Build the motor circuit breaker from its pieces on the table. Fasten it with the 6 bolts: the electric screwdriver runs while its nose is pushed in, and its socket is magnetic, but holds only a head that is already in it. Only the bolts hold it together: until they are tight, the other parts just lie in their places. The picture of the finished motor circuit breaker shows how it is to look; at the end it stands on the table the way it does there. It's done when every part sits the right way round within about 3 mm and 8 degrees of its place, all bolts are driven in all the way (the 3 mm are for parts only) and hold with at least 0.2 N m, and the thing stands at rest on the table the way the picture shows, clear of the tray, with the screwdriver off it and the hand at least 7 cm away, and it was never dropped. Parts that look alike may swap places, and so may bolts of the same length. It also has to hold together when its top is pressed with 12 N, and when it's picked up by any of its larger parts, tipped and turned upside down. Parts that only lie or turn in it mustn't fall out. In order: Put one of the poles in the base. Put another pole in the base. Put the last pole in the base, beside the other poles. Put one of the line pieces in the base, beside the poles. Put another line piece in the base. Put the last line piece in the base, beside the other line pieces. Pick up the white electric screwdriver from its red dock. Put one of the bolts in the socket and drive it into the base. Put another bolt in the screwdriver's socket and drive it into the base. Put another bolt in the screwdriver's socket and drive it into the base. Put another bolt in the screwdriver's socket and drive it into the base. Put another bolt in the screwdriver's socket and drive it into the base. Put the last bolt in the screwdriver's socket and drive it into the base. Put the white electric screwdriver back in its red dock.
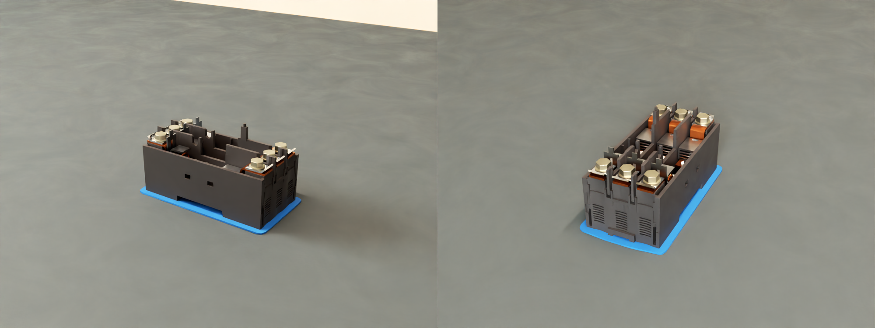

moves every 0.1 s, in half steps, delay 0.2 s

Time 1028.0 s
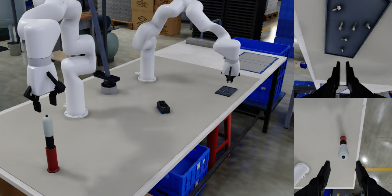C525 R410629503500600500443500418060e408559610 L636685723511594533406500533013e541576730

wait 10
R500508500
R498518499
R497536501
R497550501
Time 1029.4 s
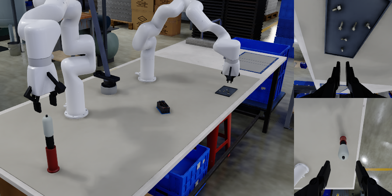C525 R410630503500600500443500418060e408559610 L636685723511594533406500533013e541576730

R497562501
R500562500
R500556500
R500550500
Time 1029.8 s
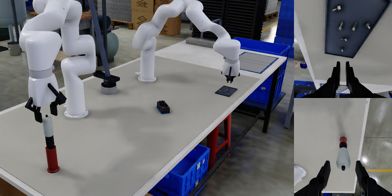C525 R409641503500600500443500418060e409560608 L636685723511594533406500533013e541576730

R501532498
R501518498
hold
hold
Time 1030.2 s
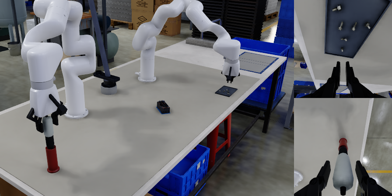C525 R409650503500600500443500418060e410560606 L636685723511594533406500533013e541576730

hold
R500500500500500500460
R500500500500500500460
R500500500500500500460
hold
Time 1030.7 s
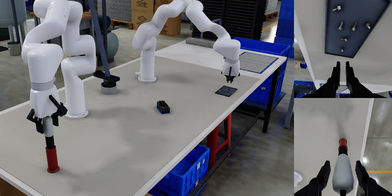C525 R410651503500600500443500418060e410560606 L636685723511594533406500533013e541576730

R500500500500500500460
R500500500500500500460
R500500500500500500463
hold
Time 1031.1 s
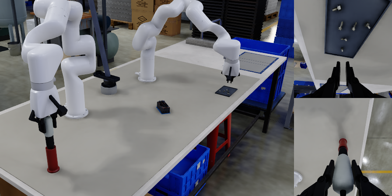C525 R410651503500600500443500418037e410560606 L636685723511594533406500533013e541576730

hold
hold
hold
hold
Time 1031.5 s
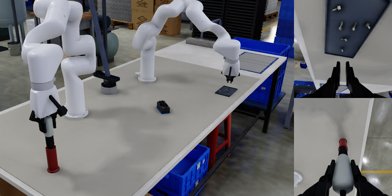C525 R410651503500600500443500418036e410560606 L636685723511594533406500533013e541576730

R500498500
R500494500
R500484500
R502466501
R501448498
R502432496
R501424498
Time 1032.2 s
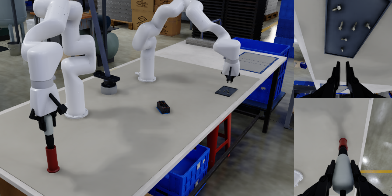C525 R410648503500600500443500418036e410560607 L636685723511594533406500533013e541576730

R500424500
R499426502
R497424501
R498432499
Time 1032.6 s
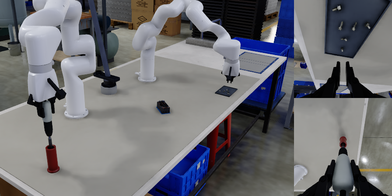C525 R410635503500600500443500418036e408559609 L636685723511594533406500533013e541576730

R498454499
R500476500
R500490500
hold
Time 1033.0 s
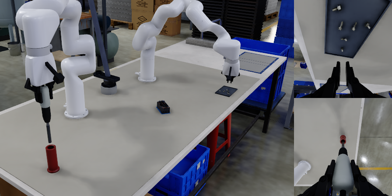C525 R409620503500600500443500418036e408559610 L636685723511594533406500533013e541576730

hold
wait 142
L500502500
L500508500500498500500
L502516501
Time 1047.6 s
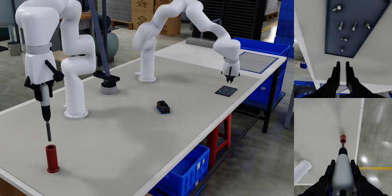C525 R409619503500600500443500418036e408559610 L636685723511594533406500533013e541576730

L503526499500496500500
L503532499
L499534497500498500500
L500526500
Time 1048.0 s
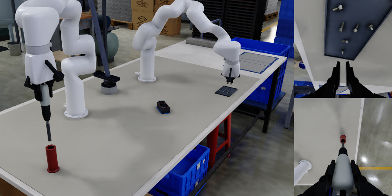C525 R409619503500600500443500418036e408559610 L637688723511594533405500531013e543577729

L501516498
L500510500
L498506499
hold
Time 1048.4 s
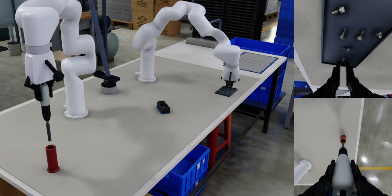C525 R409619503500600500443500418036e408559610 L637693722510594533405500530013e545580728

L500502500
L500502500500500500487
hold
hold
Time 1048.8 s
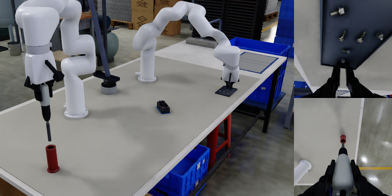C525 R409619503500600500443500418036e408559610 L637694722510594533405500530013e545580728

hold
hold
hold
hold
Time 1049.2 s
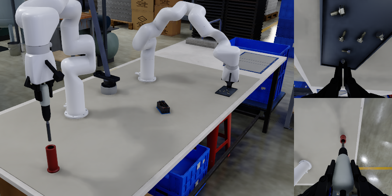C525 R409619503500600500443500418036e408559610 L637694722510594533405500530003e545580728

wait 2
L500496500
L500494500
L502484501
L501476503
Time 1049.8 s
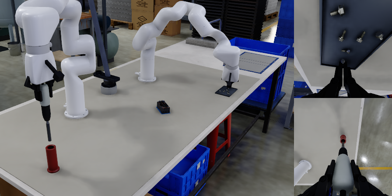C525 R409619503500600500443500418036e408559610 L637694722510594533405500530003e545580728

L500466500
L498464499
L498470499
L499478502
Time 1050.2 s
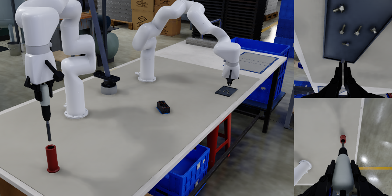C525 R409619503500600500443500418036e408559610 L637688722511594533405500530003e543578729

L500490500
hold
hold
hold
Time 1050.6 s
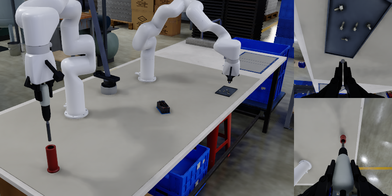C525 R409619503500600500443500418036e408559610 L637684723510594533405500530003e542576730

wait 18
R503498504 L496498495497500501500
R510496510 L490496490496502503500
R520494522500498500500 L478494481493506505500
R531494535500494500500 L463494471490508510500
R544494549500494500500 L450490462483510514500
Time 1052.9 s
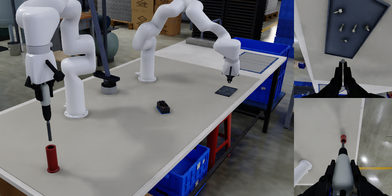C525 R410619504500600500443500418036e408559611 L636684721510594532405500531003e541575731

R558494561500492500500 L437486448479514518500
R567494570500492500500 L427488442477516522500
R569492574500492500500 L420490434475518525500
R573492576500490500500 L418492433472518526500
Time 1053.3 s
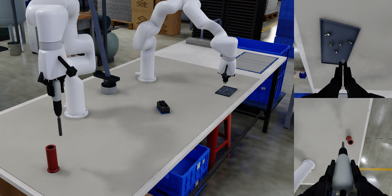C525 R419618514500600500446500416036e404558620 L625682713503598520408495538003e537571735

R571494575500490500500 L417492435473516524500
R572494578503492499500 L415494434473518524500
R568494576503492499500 L417494435473518524500
R567494577500490500500 L417496435472518526500
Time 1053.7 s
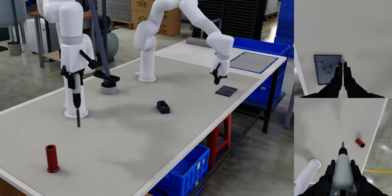C525 R435617530500600499452499412036e398559631 L608680699487599502415488552003e533567739

R566498576500490500500 L418500433472518526500
R567498577500492500500e489508528 L417504435472518526500
R568498576500492500500 L419506436473518524500
R571498575500492500500 L420508438473518524500
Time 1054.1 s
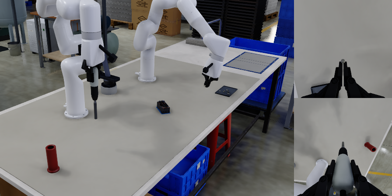C525 R449616547500600499458499409036e394561638 L590679685469594486426486566003e531566740

R573500576503492499500 L418510437473518524500
R571502575501490498500 L422510438473516524500e514514478
R571504575500490500500 L420512434473518524500
R574504577500492500500 L422514435473518524500
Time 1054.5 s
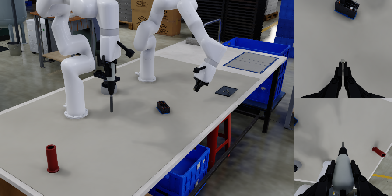C525 R465617564500600500464500407036e392562641 L573680671451583474438488578003e533568738

R575504575500492500500 L427512438474516522500
R574504577501490498500 L432510445478514520500
R570504577500490500500 L443510458482512516500
R570502577500492500500 L458508468484508512500
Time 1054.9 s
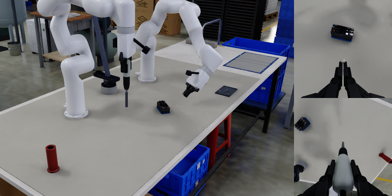C525 R481618580500600499470499405036e393561641 L556683657434567467451494587003e538572733

R567506577500492500500 L475506479491504509500
R569508578501492498500 L486504488495502504500
R568508576501490498500
R569510574500490500500 L498500499
